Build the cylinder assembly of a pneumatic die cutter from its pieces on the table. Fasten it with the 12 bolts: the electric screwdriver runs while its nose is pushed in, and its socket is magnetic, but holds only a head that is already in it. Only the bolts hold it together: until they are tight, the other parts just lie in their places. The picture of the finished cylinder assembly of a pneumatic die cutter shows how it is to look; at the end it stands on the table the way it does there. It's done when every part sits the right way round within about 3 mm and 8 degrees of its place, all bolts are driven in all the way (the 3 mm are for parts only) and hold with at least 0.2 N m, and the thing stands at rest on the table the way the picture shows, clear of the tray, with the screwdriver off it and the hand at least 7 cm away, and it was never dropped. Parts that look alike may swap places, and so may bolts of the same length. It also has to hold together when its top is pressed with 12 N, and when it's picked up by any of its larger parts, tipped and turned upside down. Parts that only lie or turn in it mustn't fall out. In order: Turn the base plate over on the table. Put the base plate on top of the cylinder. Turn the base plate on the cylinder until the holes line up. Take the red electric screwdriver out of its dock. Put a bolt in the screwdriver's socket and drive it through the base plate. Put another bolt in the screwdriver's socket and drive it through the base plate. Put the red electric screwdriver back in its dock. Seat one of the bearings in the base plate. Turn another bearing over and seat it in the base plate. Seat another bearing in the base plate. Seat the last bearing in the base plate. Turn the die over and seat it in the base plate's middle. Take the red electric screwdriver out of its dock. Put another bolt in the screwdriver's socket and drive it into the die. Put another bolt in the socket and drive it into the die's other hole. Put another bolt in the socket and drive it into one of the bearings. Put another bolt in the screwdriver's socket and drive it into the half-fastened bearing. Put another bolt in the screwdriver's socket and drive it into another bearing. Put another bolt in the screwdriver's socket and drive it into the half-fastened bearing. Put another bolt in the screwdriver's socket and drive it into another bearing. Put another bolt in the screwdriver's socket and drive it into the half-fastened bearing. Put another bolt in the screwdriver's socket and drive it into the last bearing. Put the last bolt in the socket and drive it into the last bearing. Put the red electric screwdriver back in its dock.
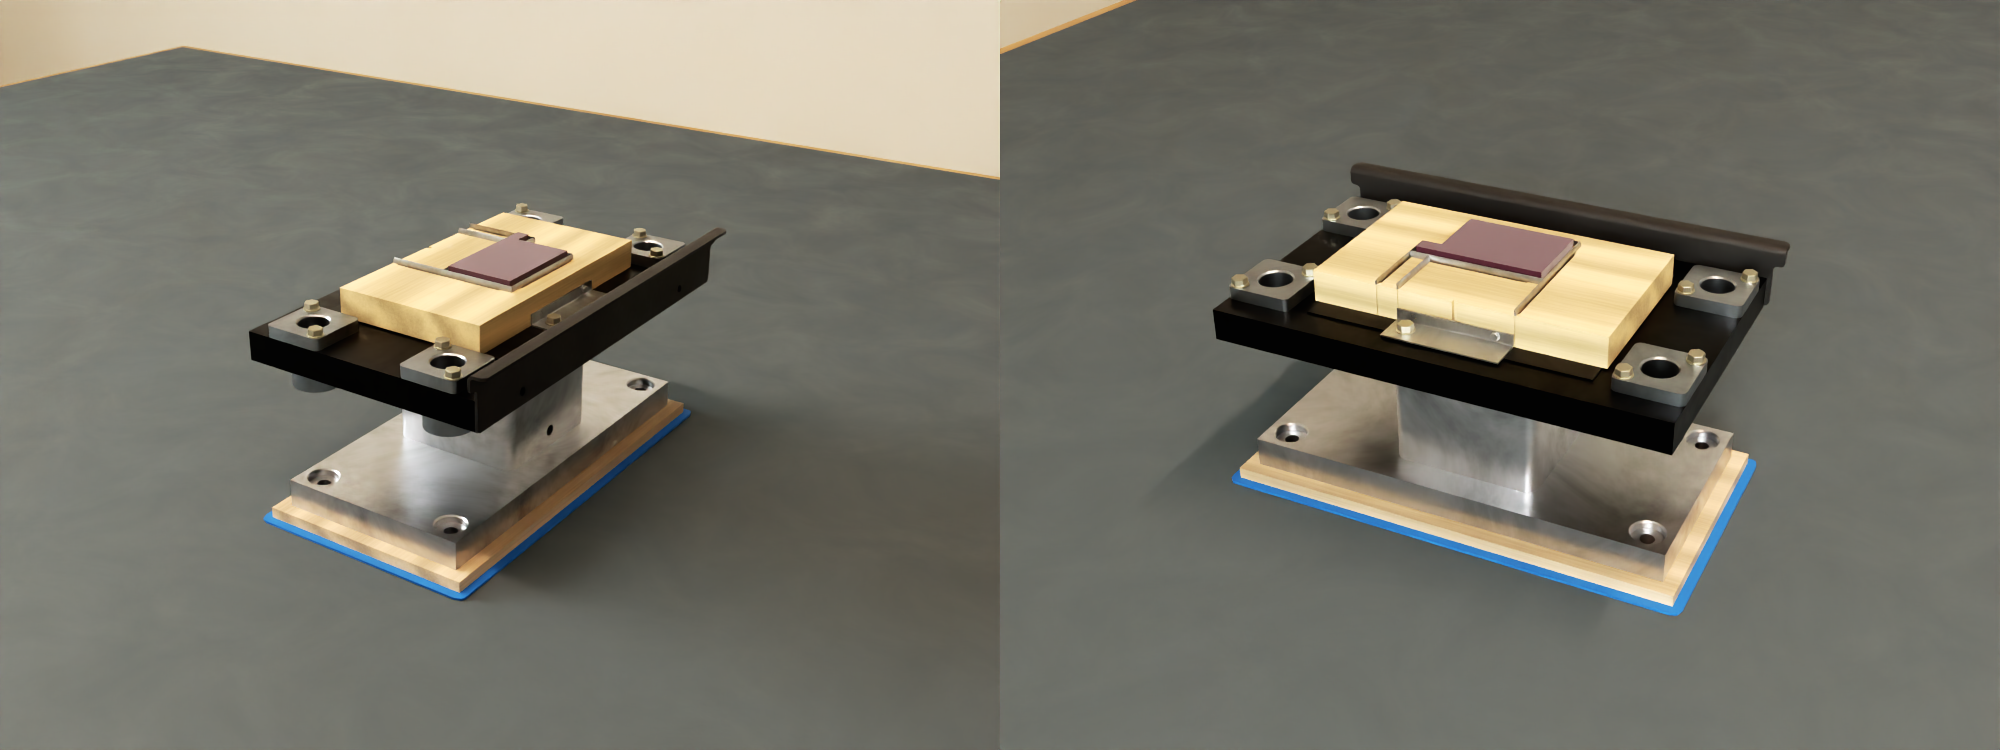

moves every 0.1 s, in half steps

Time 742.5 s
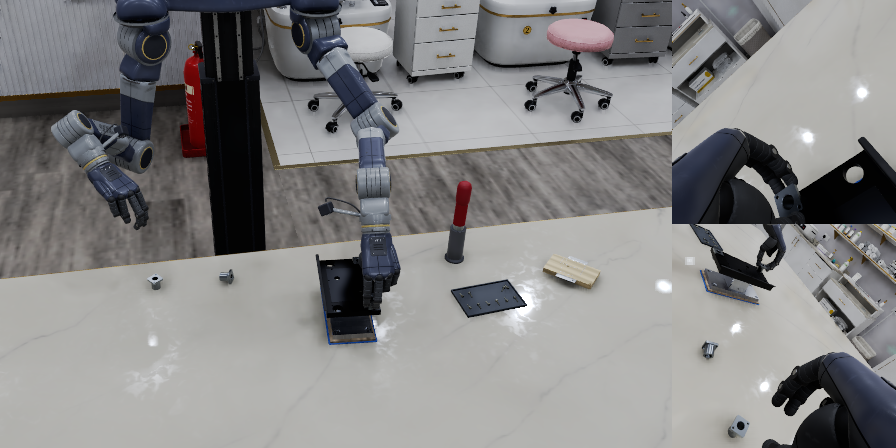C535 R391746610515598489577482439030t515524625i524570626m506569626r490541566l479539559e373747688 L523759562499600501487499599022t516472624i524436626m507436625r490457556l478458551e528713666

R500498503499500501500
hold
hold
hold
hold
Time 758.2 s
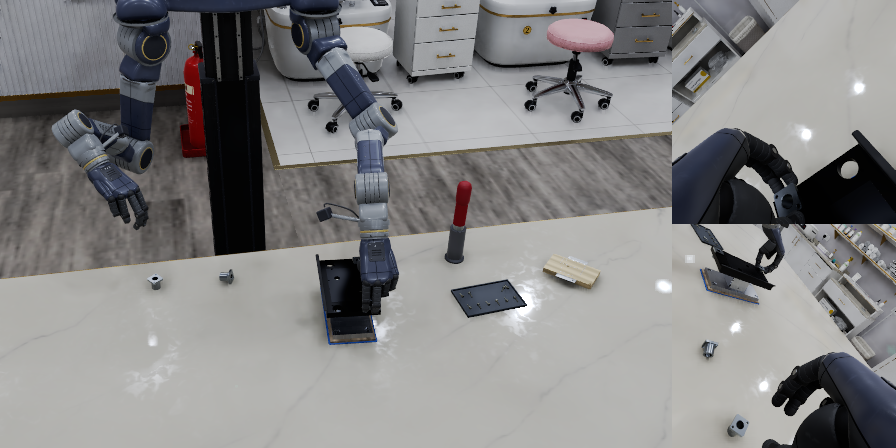C535 R391746610514598489577482439030t515524625i524570626m506569626r490541566l479539559e373747688 L523762562501600503489497599022t516472624i524435626m506435625r490457556l478458551e527713665

hold
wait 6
Lt501487497i499509498m500508497
Lt500494499i500504499m500503499
Lt500501500i500499500m500499500
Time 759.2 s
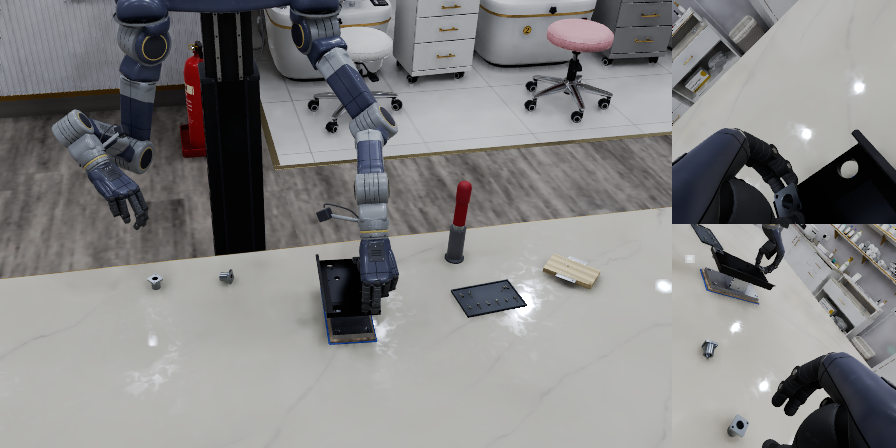C535 R391746610514598489577482439030t515524625i524570626m506569626r490541566l479539559e373747688 L523762562501600503489497599023t515472624i524435626m506434625r490457556l478458551e527713665

Lt500502500i500498500m500498500
Lt500503500i499497500m500497500
Lt500504500i500496500m500497500
Li500495500m500496500r500500503l500501503
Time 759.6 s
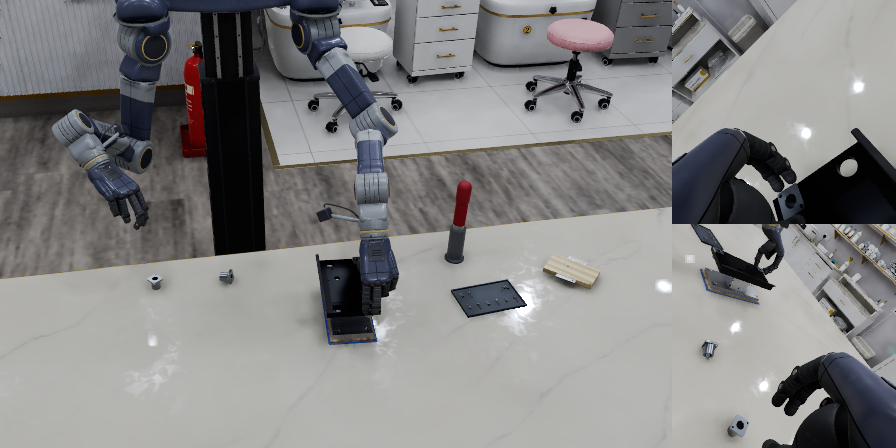C535 R391746610514598489577482439030t515524625i524570626m506569626r490540566l479539559e373747688 L523762562501600504489497599030t515476624i524431626m506431626r490457556l479458551e527713665

Li500497499r500503506l500501504
Lr500502508l500501504
Lr500502506l500501504
Lr500500504l500501504
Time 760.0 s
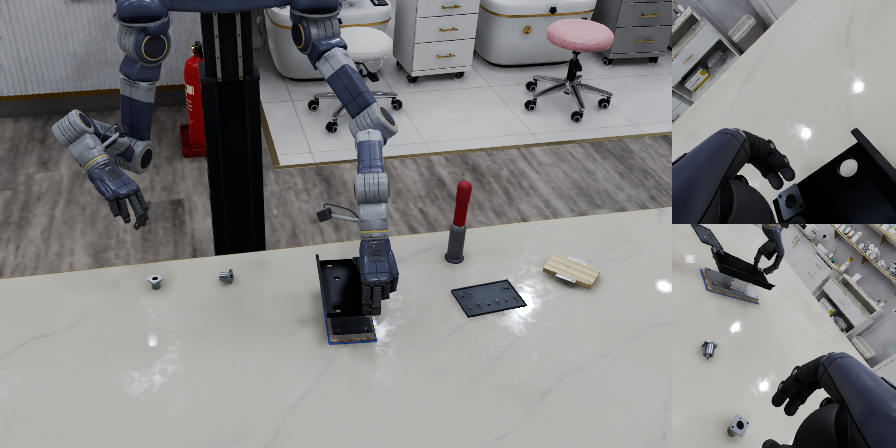C535 R391746610514598489577482439030t515524625i524570626m506569626r490540566l479539559e373747688 L523762562501600504489497599034t515477624i524429625m506428626r490460564l479460556e527713665

Ll500501504
Lt500504500i500497500m500497499
L499494501i500496500r500500501
L499488501t500504500m500497500
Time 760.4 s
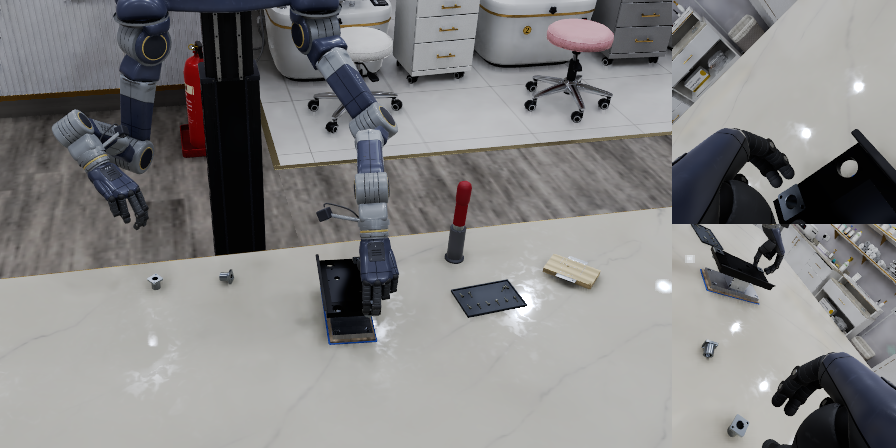C535 R391746610514598489577482439030t515524625i524570626m506569626r490540566l479539559e373747688 L523762562501600504489497599040t515480624i524425625m506426625r490460566l479460560e527713665

L500476503
L500466506
L500466506
L503476503
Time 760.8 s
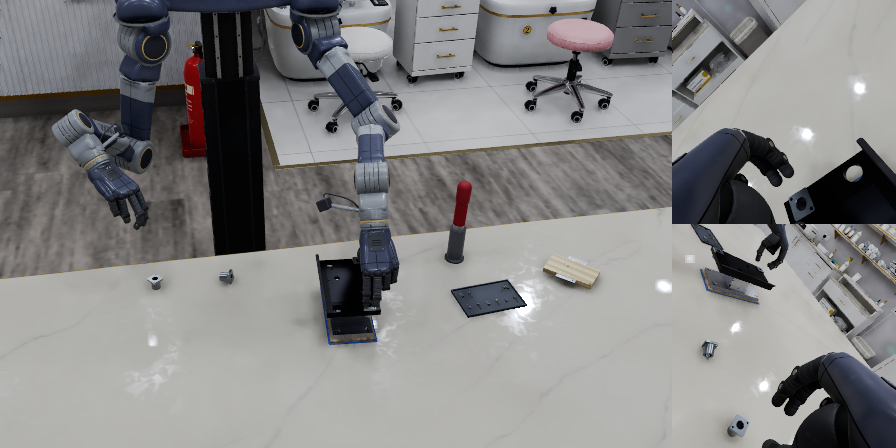C535 R391746610514598489577482439030t515524625i524570626m506569626r490540566l479539559e373747688 L523756563501600503489497599042t515482624i524425625m506425625r490460566l479460560e528712665

hold
hold
hold
L500498503
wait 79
Rt500494501i499507501m500495497
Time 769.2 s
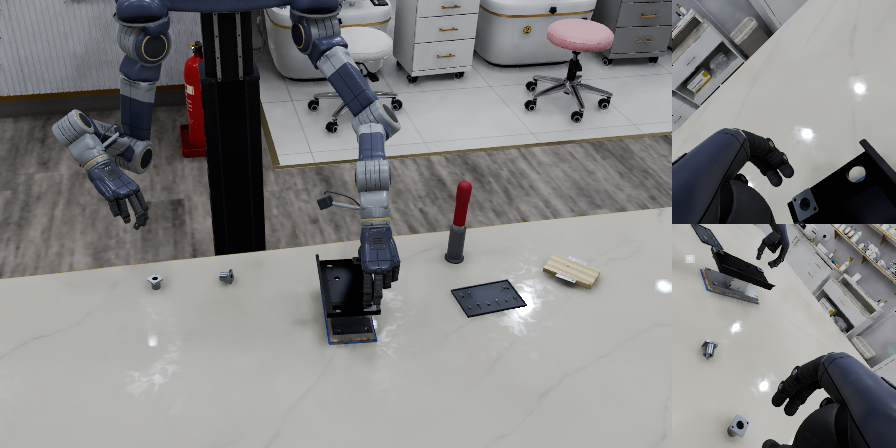C535 R391746610514598489577482439030t515524625i524570626m506569626r490540566l479539559e373747688 L523755562501600504489497599042t515482624i524425625m506425625r490460566l479460560e528711664

Rt500483502i497520502m499482483
Rt500471500i495529499m499475465
Rt500470497i495527496m500482456
Ri494516496m501492471
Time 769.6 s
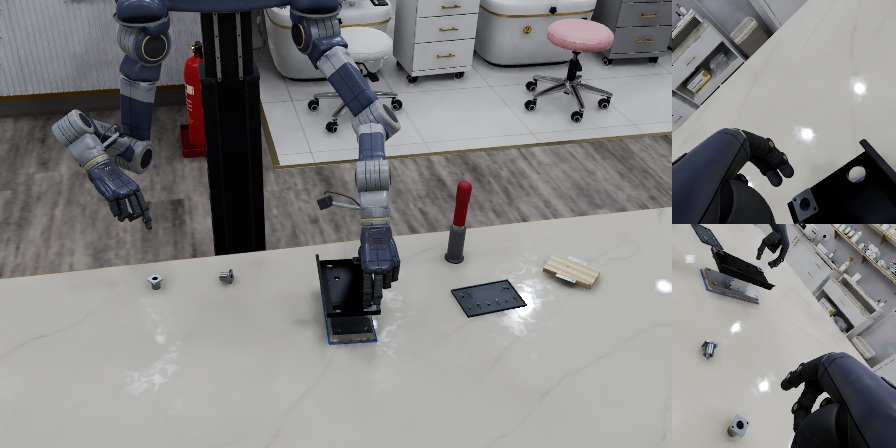C535 R391746610514598489577482439059t515498625i519598626m505544590r490540566l479539559e373747688 L523755562501600504489497599042t515482624i524425625m506425625r490460566l479460560e528711664

Rm501500485
Rm501500495
hold
hold
Rm500500499
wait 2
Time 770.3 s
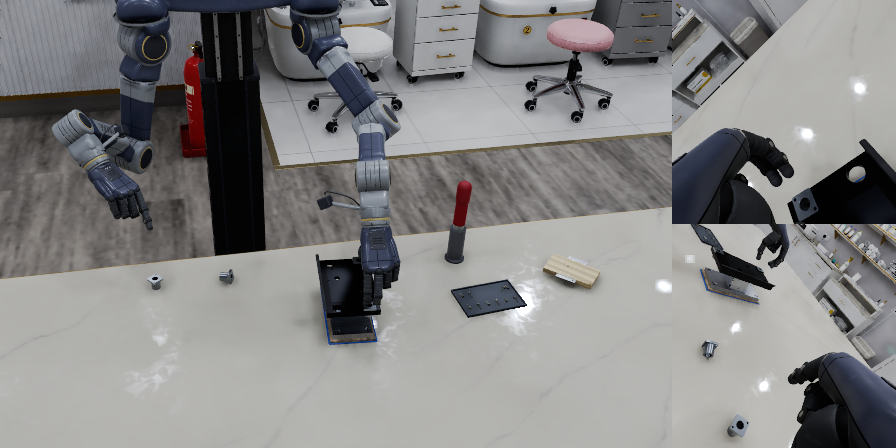C535 R391746610514598489577482439071t515488623i515605624m506543574r490540566l479539559e373747688 L523755562501600504489497599042t515482624i524425625m506425625r490460566l479460560e528711664

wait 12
R501500501t500509502i500491502
R510506501503506500500t500517502i500483502
R520514500506514497500t500516501i500485501
R538524499508526494500t500511500i500489500
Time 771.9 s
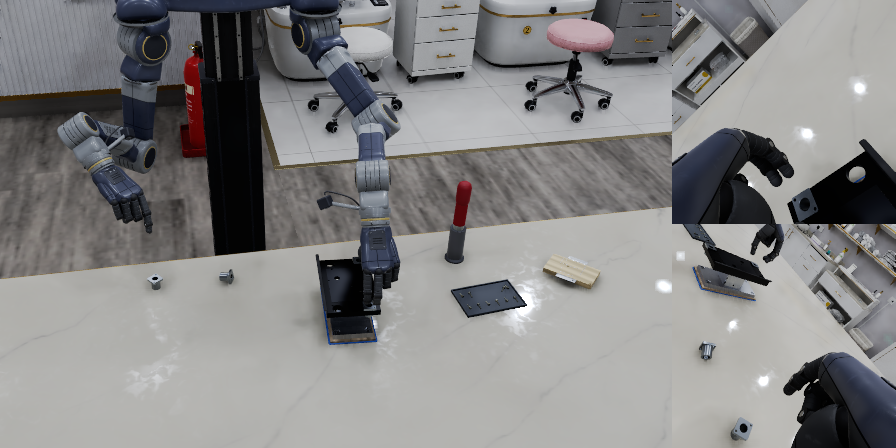C535 R394749610515599491572483432047t515504625i515589626m506543574r490540566l479539559e375748689 L523755562501600504489497599042t515482624i524425625m506425625r490460566l479460560e528711664

R557534500513538493500t500510500i500490500
R569540502516548490500t500513500i500489500
R576542503516552490500t500512500i500489500
R575542502516552490500t500509500i500495500
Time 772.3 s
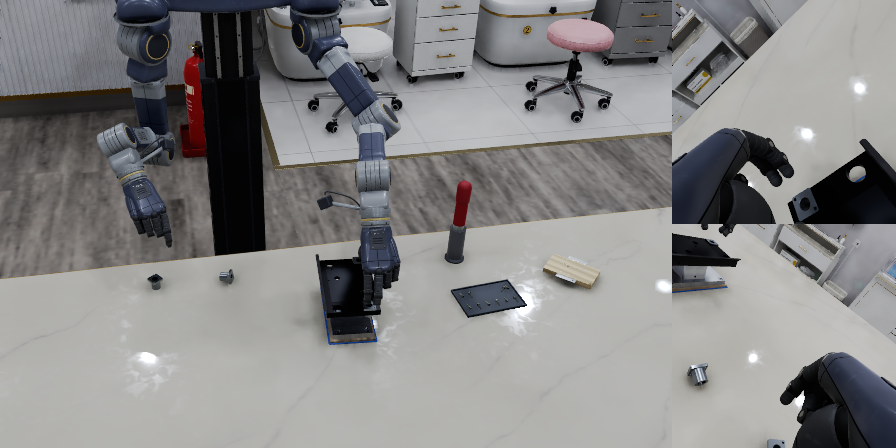C535 R409758610519598497542489410027t515518625i515576626m506543574r490540566l479539559e386749699 L523755562501600504489497599042t515482624i524425625m506425625r490460566l479460560e528711664

R572542502513552487500t500502500i500496500
R572544502511552483500t500502500
R575544502511552483500t500503499i500493499
R569542504510550484500t501501500i500499500
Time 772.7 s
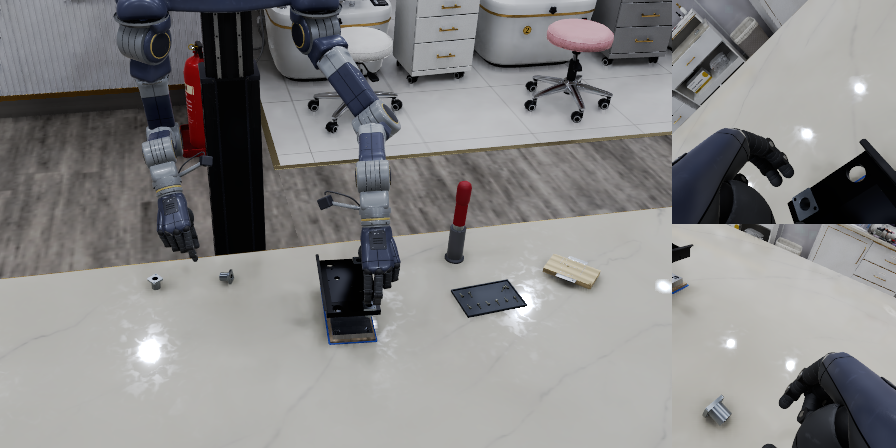C535 R426767610530595497504496400021t515521624i515571625m506543574r490540566l479539559e391749707 L523755562501600504489497599042t515482624i524425625m506425625r490460566l479460560e528711664

R558536504507544484500
R541526504506532489500t500499500
R524516501503522494500
R511508500
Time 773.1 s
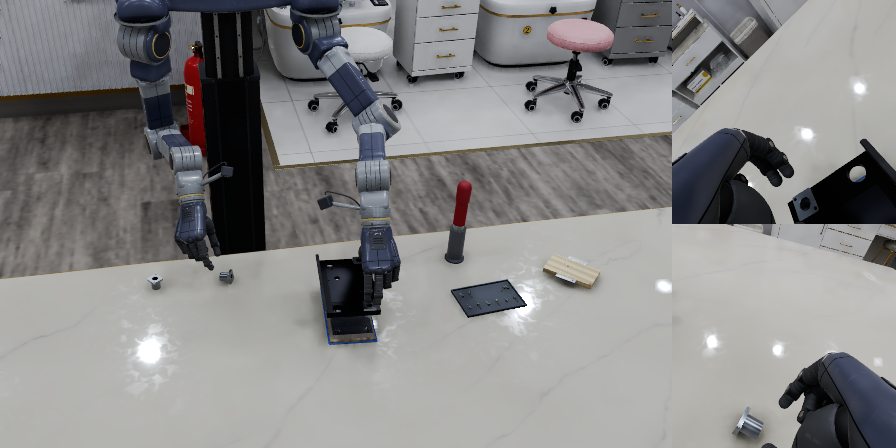C535 R434772610535593494482500402023t515521624i515573626m506543574r490540566l479539559e390748708 L523755562501600504489497599042t515482624i524425625m506425625r490460566l479460560e528711664

hold
hold
hold
hold
hold
hold
hold
hold
R499500501
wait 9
R501504501500500497500
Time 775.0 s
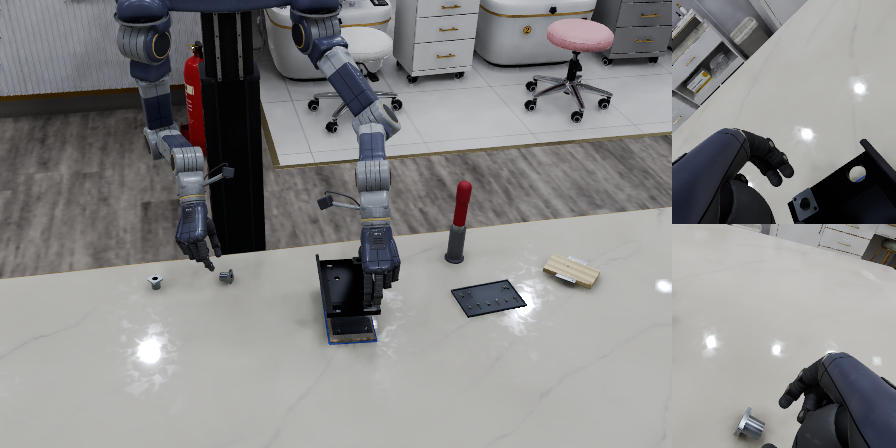C535 R435773610535593493482500402023t515520624i515573626m506543574r490540566l479539559e390749708 L523755562501600504489497599042t515482624i524425625m506425625r490460566l479460560e528711664

R503510500
R507520499
R511528497500502500500e503500497
R513532499
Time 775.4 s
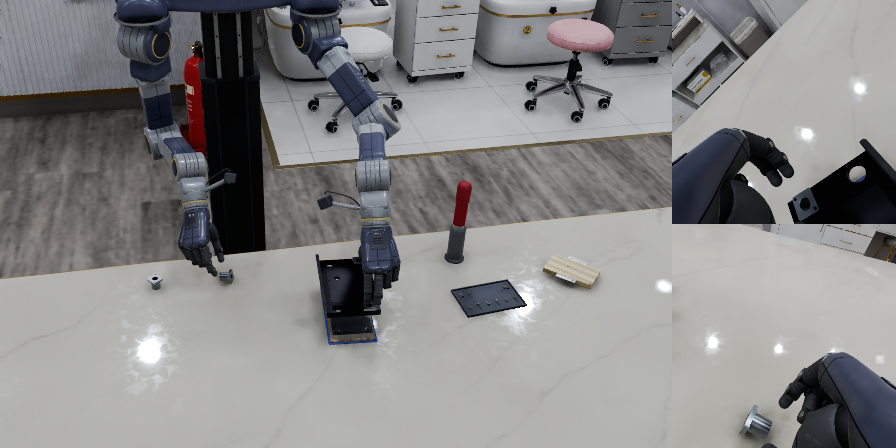C535 R436777609536593494482500402023t515520624i515573626m506543574r490540566l479539559e390748708 L523755562501600504489497599042t515482624i524425625m506425625r490460566l479460560e528711664

R511528497
R510522499
R506516500
R504510501500500497500
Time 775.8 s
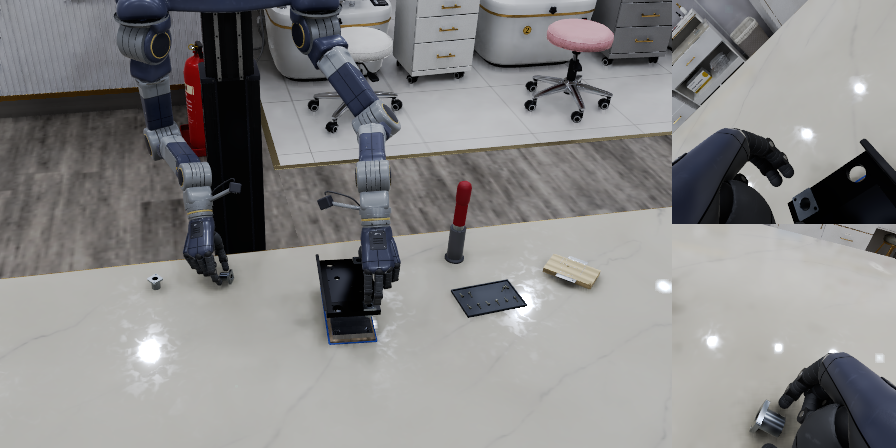C535 R439782609536593494481500402023t515520624i515573626m506543574r490540566l479539559e390749708 L523755562501600504489497599042t515482624i524425625m506425625r490460566l479460560e528711664

R504504501
R501502501500500500500
R499500501
hold
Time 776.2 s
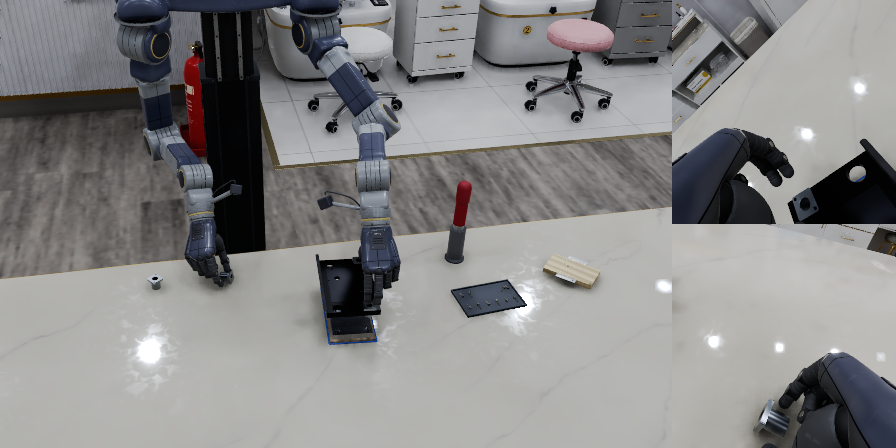C535 R439783608536593494482501402023t515520624i515573626m506543574r490540566l479539559e389749707 L523755562501600504489497599042t515482624i524425625m506425625r490460566l479460560e528711664

Rt500503500i500495500
Rt500505500i500494500
Rt500505500i500494499
Rt500504500i500494499
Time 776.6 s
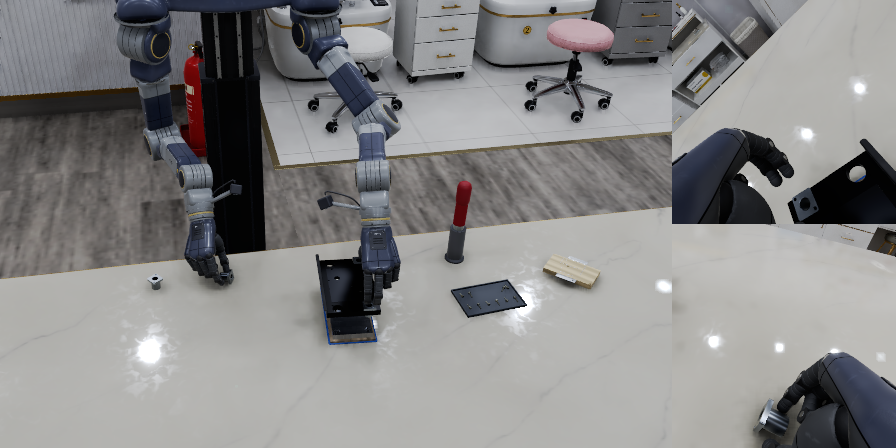C535 R439783608536593494482501402015t515525624i516567625m506543574r490540566l479539559e390749707 L523755562501600504489497599042t515482624i524425625m506425625r490460566l479460560e528711664

Rt500504500i500495500
Rt500504500
Rt500504500i500496500
Rt499504500i500494500
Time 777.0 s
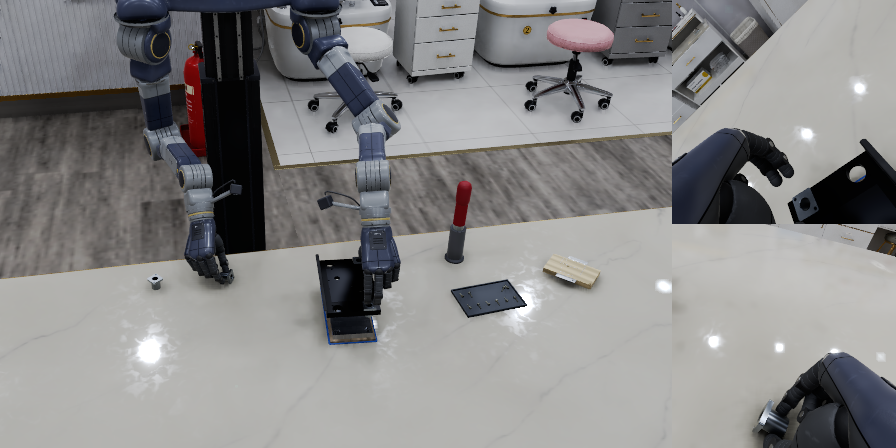C535 R439783608536593494481501402009t515529624i515563626m506543574r490540566l479539559e390749707 L523755562501600504489497599042t515482624i524425625m506425625r490460566l479460560e528711664

Rt500504500i500498500
Rt500504499i501495498
Rt501511497i502489496m500500497r500500497l500500498
Rt502517494i503483493
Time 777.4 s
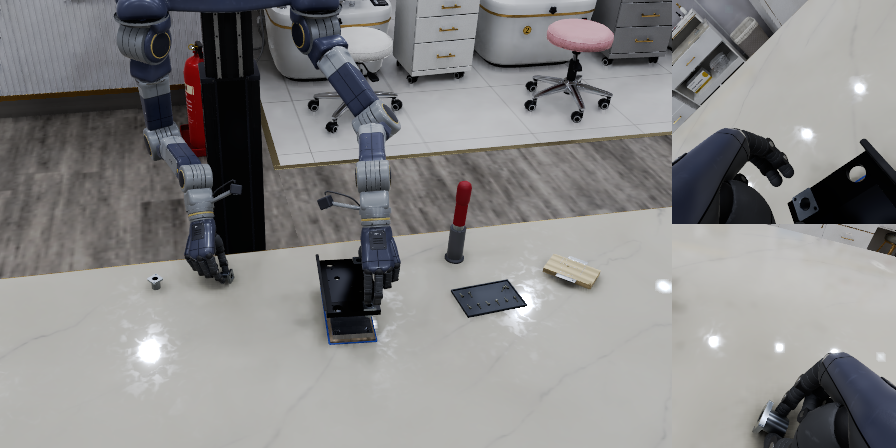C535 R439783608536593494482501402007t515530624i516561625m506543573r490541564l479539558e390749707 L523755562501600504489497599042t515482624i524425625m506425625r490460566l479460560e528711664

Rm500500497r500500497l501500497
Rt502517494i503483494m500500497r500500497
Rt502517495m500500497l501501498
Rm500500497r500500497l500500498
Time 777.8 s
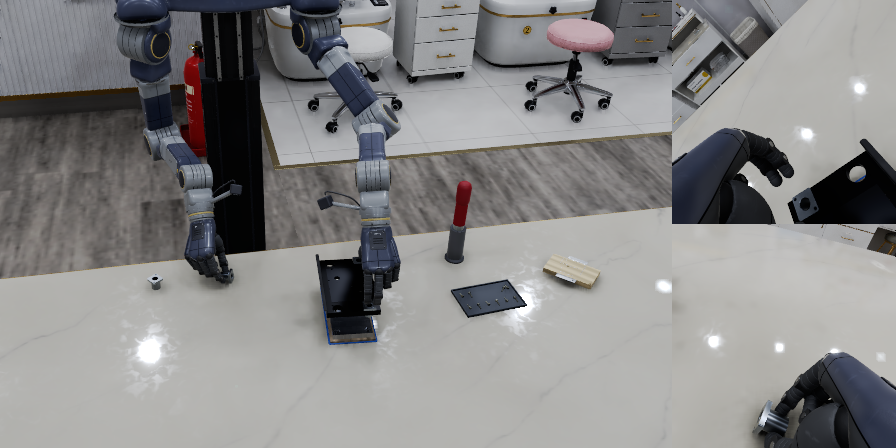C535 R439783608536593494482501402006t515531624i517560625m507543569r490541561l479540555e390749707 L523755562501600504489497599042t515482624i524425625m506425625r490460566l479460560e528711664

Rm500500497l500500498
Rm500500497r500501497l500500498
Rm500500497l500501498
Rm500500497r500501497l500501498
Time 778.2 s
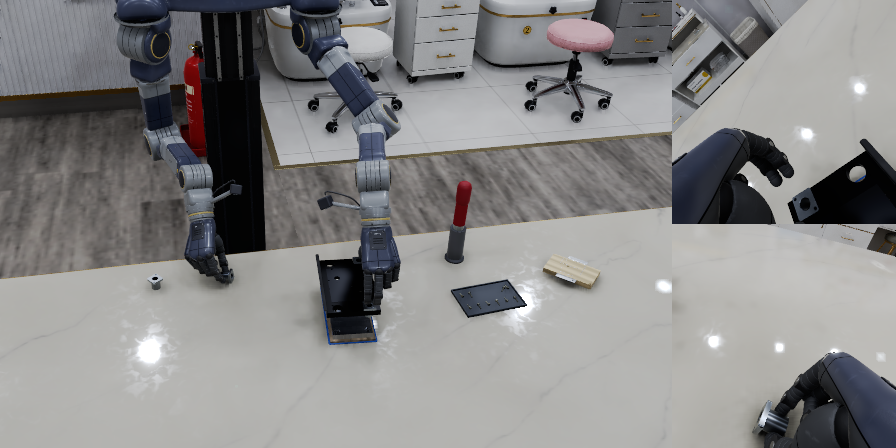C535 R439783608536593494482501402006t515531624i517560625m507544565r490541558l479540553e390749707 L523755562501600504489497599042t515482624i524425625m506425625r490460566l479460560e528711664

Rm500501498r500501498
Rm500501498l500501499
Rr500501499l500501499
Rm500501499
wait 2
Rt503517494
hold
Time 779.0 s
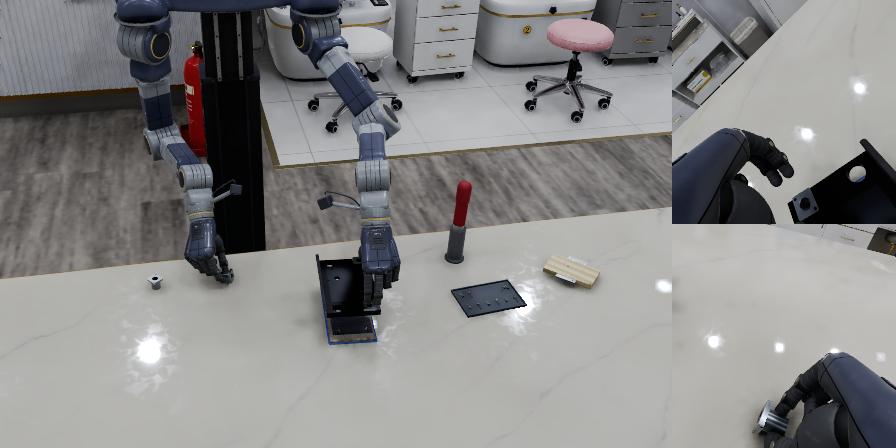C535 R439783608536593494482501402007t515531624i517560625m507545562r490542556l479542551e390749707 L523755562501600504489497599042t515482624i524425625m506425625r490460566l479460560e528711664

hold
Rt503517495
hold
hold
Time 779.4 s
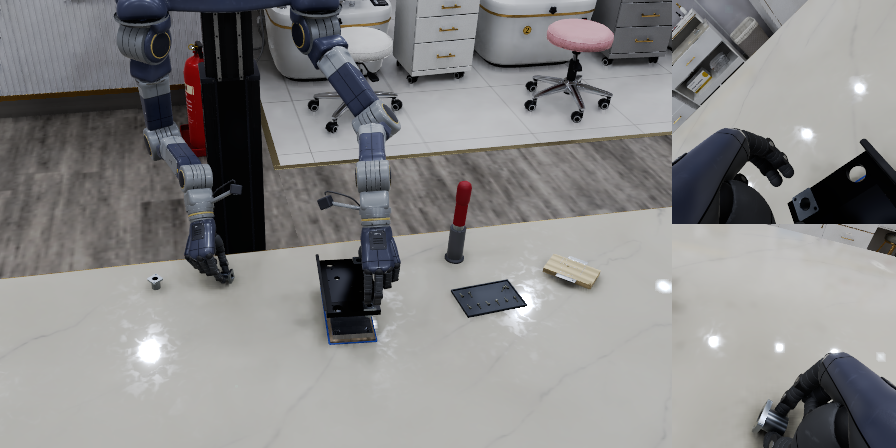C535 R439783608536593494482501402007t516531624i517561625m507545562r490542556l479542551e390749707 L523755562501600504489497599042t515482624i524425625m506425625r490460566l479460560e528711664

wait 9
R499498501
R499494501
R499488501 L497498503t500499500i500502500m500501500
R500480500 L491496508496504501500t500495500m500502499
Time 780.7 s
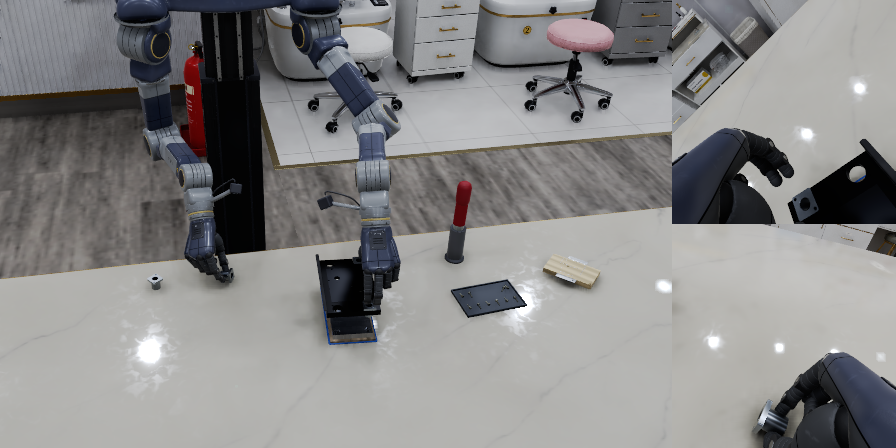C535 R439782608536593494481501402007t516531624i517561625m507545562r490542556l479542551e389749707 L523755562501600503489497599042t515482624i524425625m506425625r490460566l479460560e528711664

R501472496501498499500 L484494516493508504500t501489499i499504500m500505499r500500497l500500498
R511468492506490492500 L472490534487516510500t501483497i499507499m500508498l501500497e521534544
R523468489511484486500 L459486549480526514500t500503501i500499501m500499501r500500501l500501500
R533472485514476480500 L452484562473534518500t499509501r500500502l500500501
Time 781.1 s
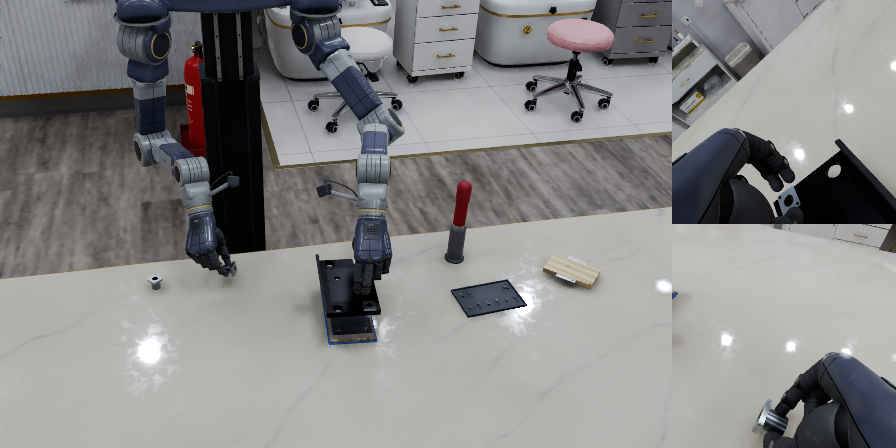C535 R442776607542591500488506401007t516531624i517561625m507545562r490542556l479542551e383749698 L517753569494600494501506600024t516469623i523430625m506431624r490460564l479461558e532719674

R541478482520468475500 L446480568470538521500l500500502
R547480476524462470500 L443480571472538523500i500499500
R554478469526460466500 L442480572473538524500e487550575
R554478466526462466500 L443480573474540528500
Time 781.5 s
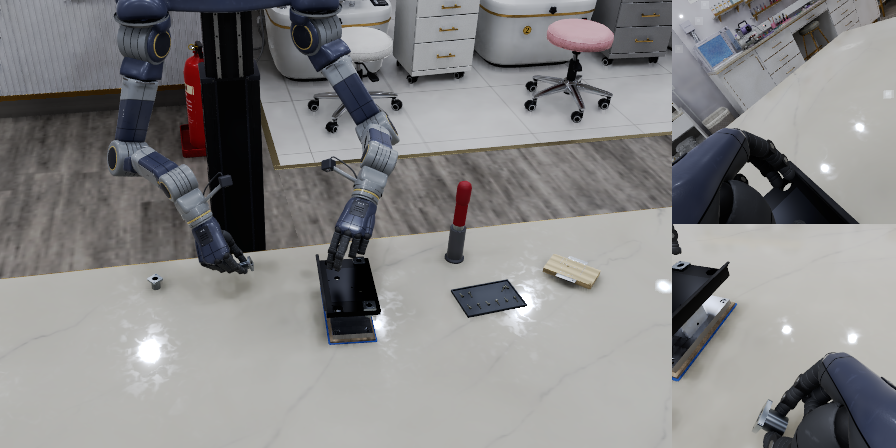C535 R453771602556578528517522404007t516531624i517561625m507545562r490542556l479542551e373744674 L504749583474594477525529592039t515480624i523426626m506426626r490460566l479461559e531732692

R552480470524462468500 L445480575474542531500
R554482472523462466500 L448482566477538528500
R554482469523462466500 L449488556480532525500
R550482470523466469500 L452500542486526520500
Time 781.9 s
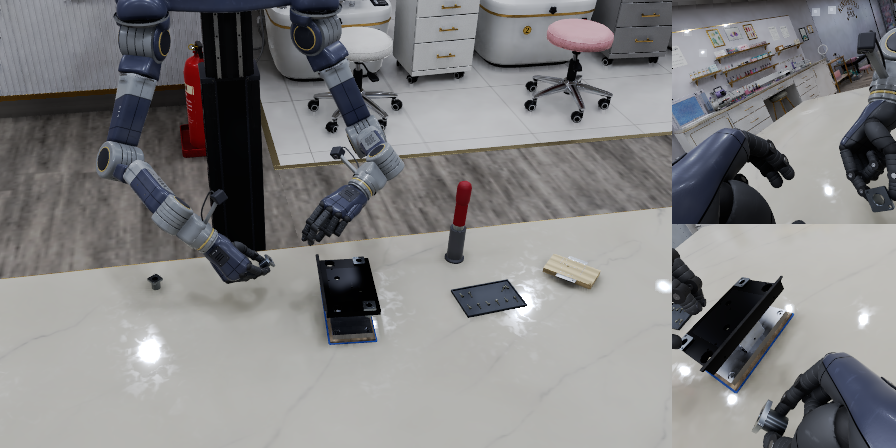C535 R465767597559556558550530419007t516531624i517561625m507545562r490542556l479542551e376734653 L492745597449582472540551576039t515480624i523426626m506426626r490460566l479461559e524740703

R542484477518472473500 L458512528491518514500
R531488486514480480500 L465522513494512508500
R521488493510486487500 L472526503
R510492499504492493500 L482520499
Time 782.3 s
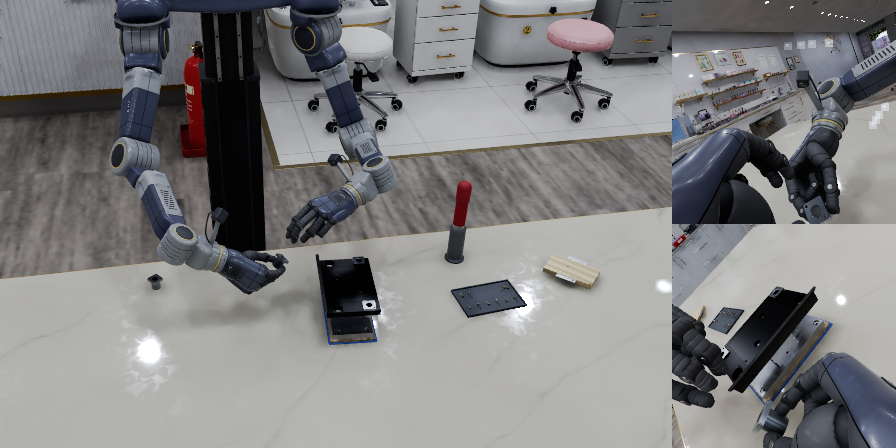C535 R473763593555540573568530433007t516531624i517561625m507545562r490542556l479542551e389724641 L484749600441576473543558569039t515480624i523426626m506426626r490460566l479461559e519742705

R501496501 L489514500
L494506500
R499498501500502500500
L499498501
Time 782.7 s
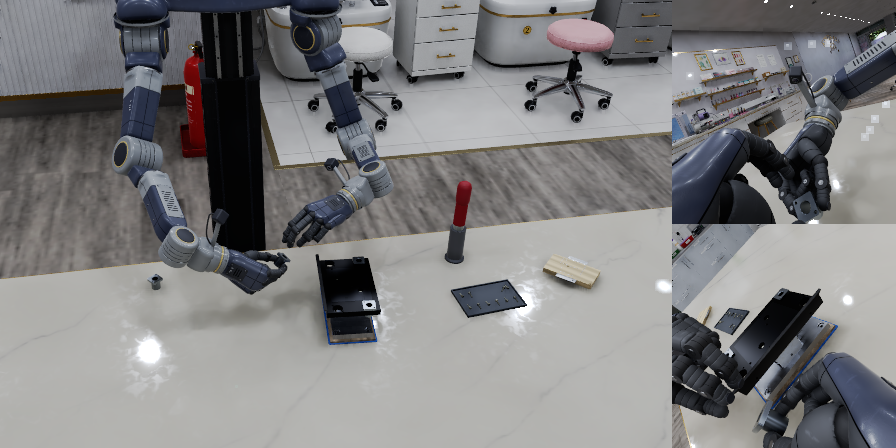C535 R473763593555539574569529433007t516531624i517561625m507545562r490542556l479542551e390723640 L483751599441576473543558569039t515480624i523426626m506426626r490460566l479461559e518743704

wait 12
Ri502484494
hold
hold
hold
hold
hold
L497502500
L494504500
L492510497500502500500
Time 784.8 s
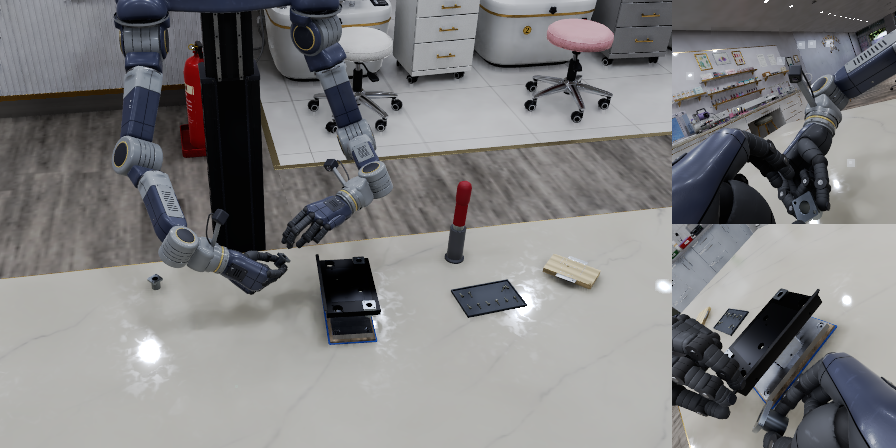C535 R473763593555539574568529433007t516531624i517561625m507545562r490542556l479542551e390723640 L482751599441576473543558569039t515480624i523426626m506426626r490460566l479461559e518743704

L489516494499504501500
L487520493499504501500
L484522493
L484518496500502500500
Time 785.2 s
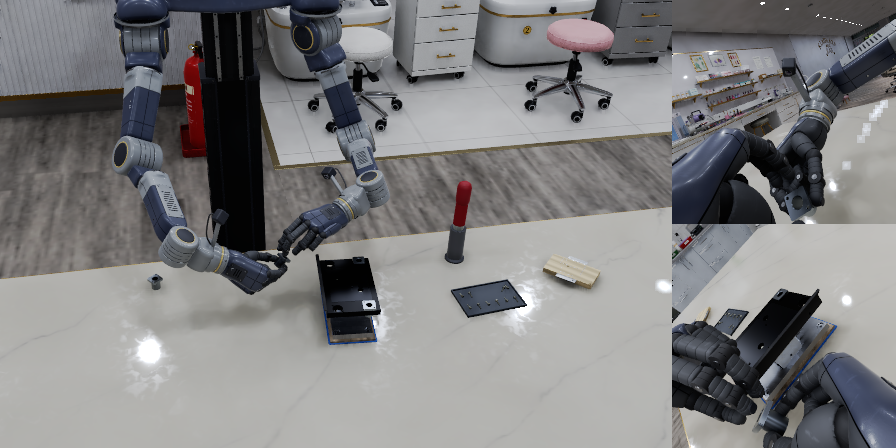C535 R473763593555539574568529433007t516531624i517561625m507545562r490542556l479542551e390723640 L480756597440576474544558568039t515480624i523426626m506426626r490460566l479461559e518743702

L487512499
L490506499
L494504500
hold
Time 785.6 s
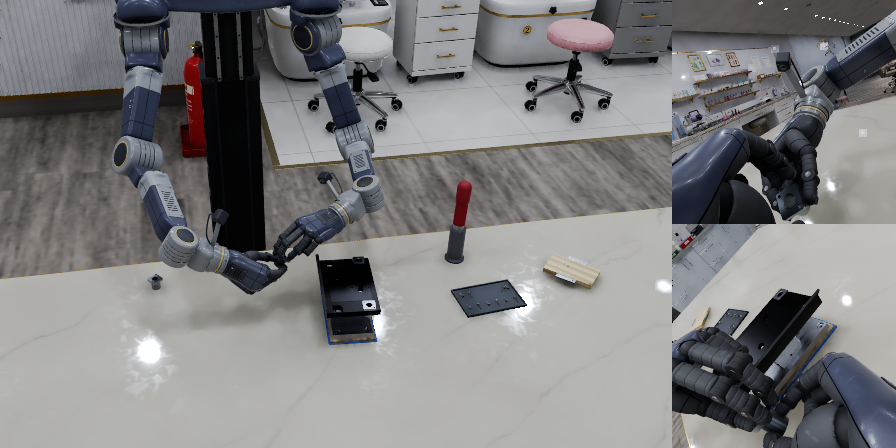C535 R473763593555539574568529433007t516531624i517561625m507545562r490542556l479542551e390723640 L478758596440576475545558568039t515480624i523426626m506426626r490460566l479461559e517743702

hold
L499498501
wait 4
Rt503517494
hold
hold
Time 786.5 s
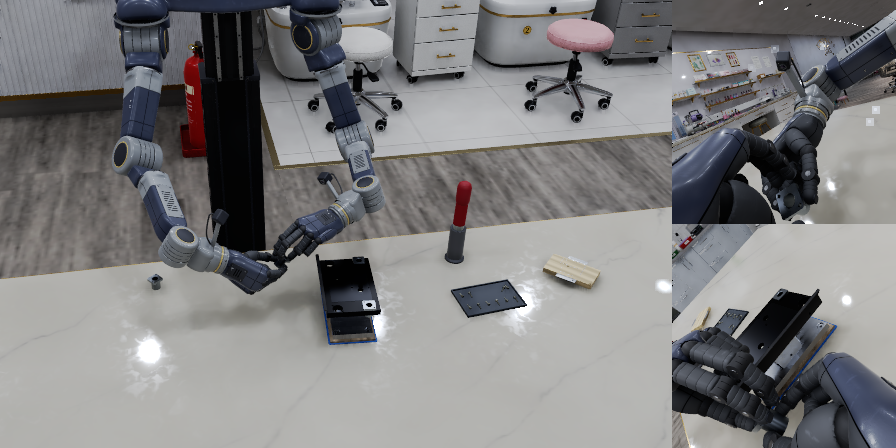C535 R473763593555539574568529433007t517531624i517561625m507545562r490542556l479542551e390723640 L478758596440576475545558568039t515480624i523426626m506426626r490460566l479461559e517743702

hold
hold
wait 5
Rt501517495
L500500500500500503500
